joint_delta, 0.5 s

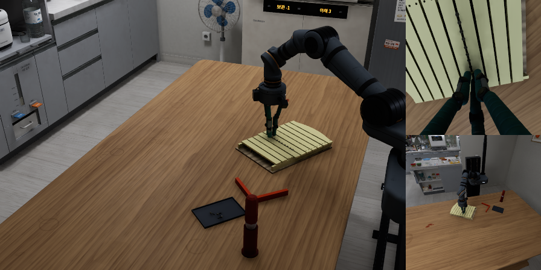R joints 32 0 55 73 -17 63 -44, 582 -318 50, -2 1 -100, 6 100 1, 10. Torso joints 710. Base. Camera 192 1249 945, 34 -80 -49, -92 -39 -2

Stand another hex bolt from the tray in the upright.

R500501505502503490503499 B500500500
